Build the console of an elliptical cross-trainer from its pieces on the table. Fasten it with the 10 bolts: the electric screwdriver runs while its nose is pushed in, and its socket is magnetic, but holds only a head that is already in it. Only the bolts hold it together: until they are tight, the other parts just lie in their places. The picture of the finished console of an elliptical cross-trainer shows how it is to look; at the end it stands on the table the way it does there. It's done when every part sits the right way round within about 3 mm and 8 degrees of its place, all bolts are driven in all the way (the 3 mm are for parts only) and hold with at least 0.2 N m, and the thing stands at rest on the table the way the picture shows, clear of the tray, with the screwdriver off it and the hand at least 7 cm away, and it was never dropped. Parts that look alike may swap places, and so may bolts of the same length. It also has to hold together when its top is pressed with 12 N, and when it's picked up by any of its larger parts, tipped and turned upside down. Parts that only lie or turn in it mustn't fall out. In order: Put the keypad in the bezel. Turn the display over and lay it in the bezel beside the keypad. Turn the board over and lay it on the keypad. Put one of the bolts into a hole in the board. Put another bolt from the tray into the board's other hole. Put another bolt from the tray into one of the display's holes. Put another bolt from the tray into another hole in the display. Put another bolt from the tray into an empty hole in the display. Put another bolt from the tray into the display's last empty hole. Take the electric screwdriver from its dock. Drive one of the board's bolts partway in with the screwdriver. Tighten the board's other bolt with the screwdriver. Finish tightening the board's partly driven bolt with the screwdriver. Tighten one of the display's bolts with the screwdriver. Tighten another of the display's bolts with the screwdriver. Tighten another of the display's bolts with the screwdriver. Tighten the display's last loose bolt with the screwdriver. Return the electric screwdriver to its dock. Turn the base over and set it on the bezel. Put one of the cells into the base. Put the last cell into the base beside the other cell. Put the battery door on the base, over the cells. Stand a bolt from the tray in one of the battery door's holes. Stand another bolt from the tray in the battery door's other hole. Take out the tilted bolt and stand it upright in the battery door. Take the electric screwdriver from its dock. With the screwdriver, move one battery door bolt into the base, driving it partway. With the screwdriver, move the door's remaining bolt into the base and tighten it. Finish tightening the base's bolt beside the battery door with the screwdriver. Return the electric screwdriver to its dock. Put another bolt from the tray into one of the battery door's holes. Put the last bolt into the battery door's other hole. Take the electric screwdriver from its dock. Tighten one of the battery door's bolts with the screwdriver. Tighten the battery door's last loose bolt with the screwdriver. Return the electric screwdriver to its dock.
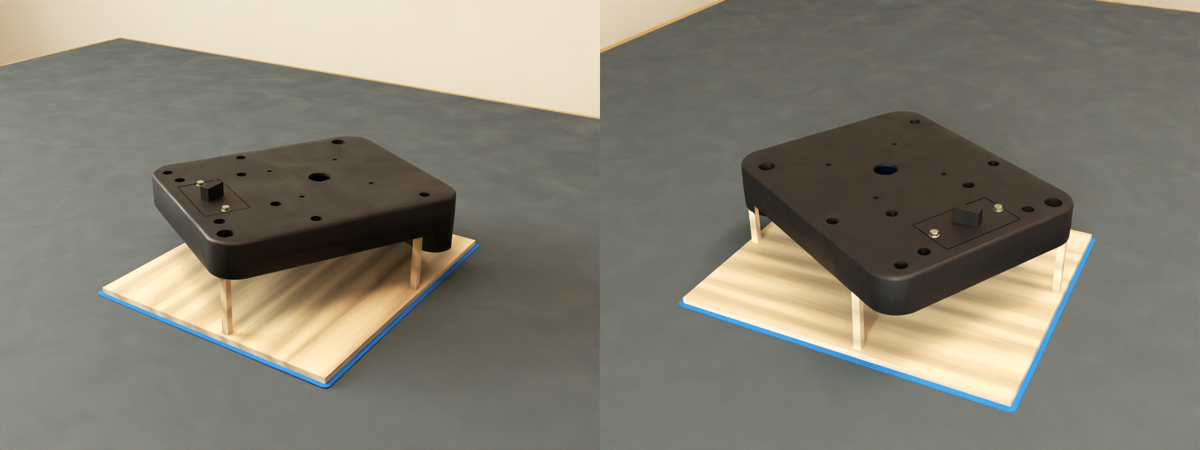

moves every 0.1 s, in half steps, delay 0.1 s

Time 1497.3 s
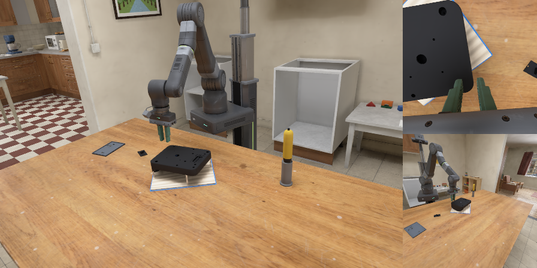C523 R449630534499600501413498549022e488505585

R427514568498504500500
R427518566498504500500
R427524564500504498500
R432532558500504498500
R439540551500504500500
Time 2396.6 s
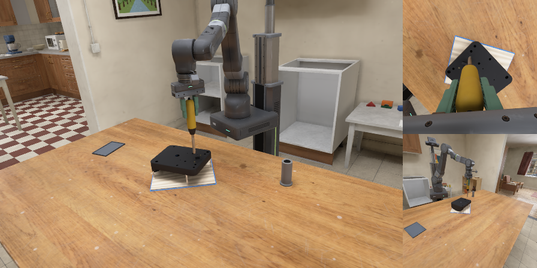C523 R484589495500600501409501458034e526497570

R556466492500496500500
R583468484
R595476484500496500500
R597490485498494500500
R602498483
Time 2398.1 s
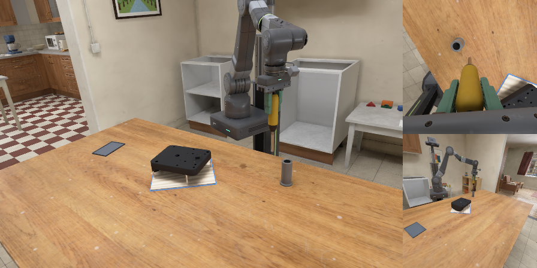C523 R559588481500600501415500447034e553498568

R552514494500496498500
R529514496
R512510500
hold
hold
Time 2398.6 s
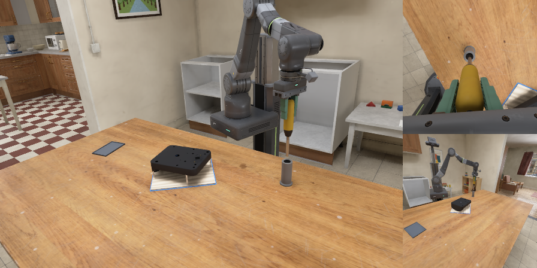C523 R569592480501600501416501446034e559500565

hold
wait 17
R500502502
R502520502
R502542502
R502564502
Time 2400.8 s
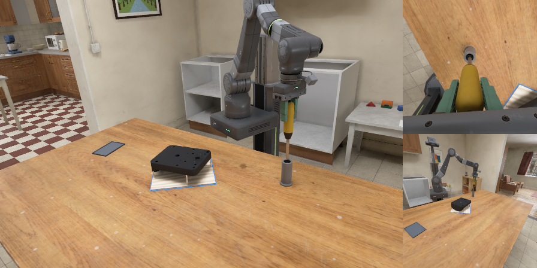C523 R570596480501600501416501446034e559501564

R502572502
R502562502
R499544504
R499528504
R498514502
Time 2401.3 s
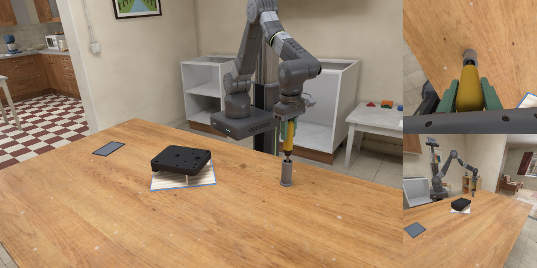C523 R570612480501600501416501446034e561505558

hold
R500498502
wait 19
R498500502
R498508502
R498516500
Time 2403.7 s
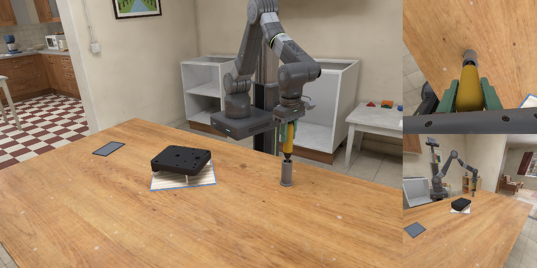C523 R570614480501600501416501446034e562506557

R498518500
R498514502
R498510502
R498510502
hold
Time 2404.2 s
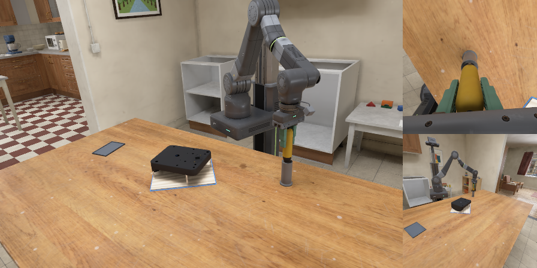C523 R570619480501600501416501446034e562508555

hold
hold
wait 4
R497498504500500502526
R497500504
hold
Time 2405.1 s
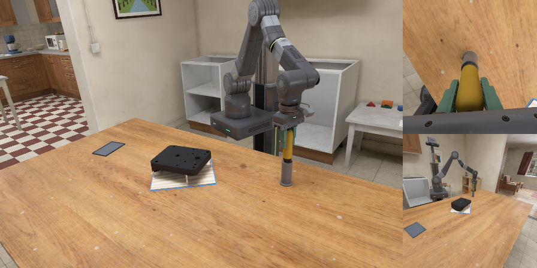C523 R570620480501600500416501446034e562508555

R498500502
hold
hold
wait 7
R500496502
R498472502
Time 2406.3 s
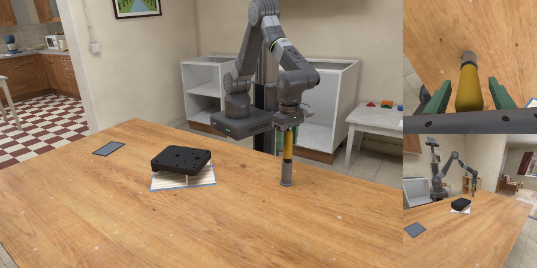C523 R569620480500600501416501446060e562508554

R498444500
R498420500
R496408497
R498412500
R500428502
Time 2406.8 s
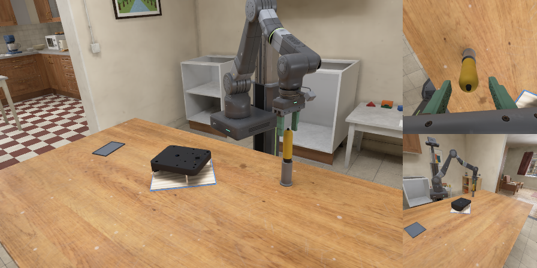C523 R569604479500600501416501446060e560503561

R502452502
R502470502
hold
R500496502
hold
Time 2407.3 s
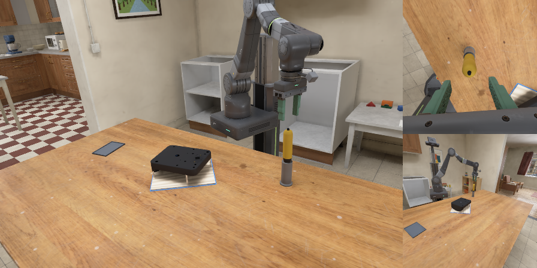C523 R570592479500600501416501446060e559501565

hold
hold
hold
hold
hold
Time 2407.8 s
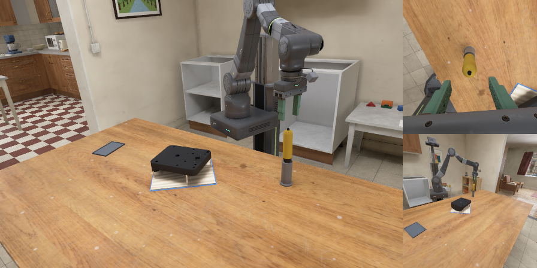C523 R570592479500600501416501446060e559501565

hold
hold
hold
hold
hold
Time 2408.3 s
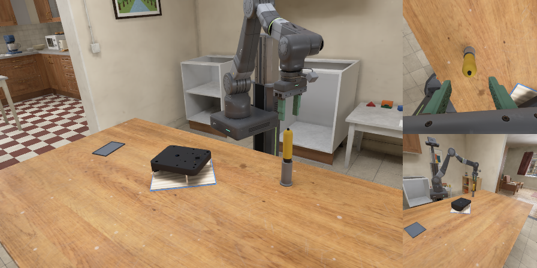C523 R570592479500600501416501446060e559501565

done
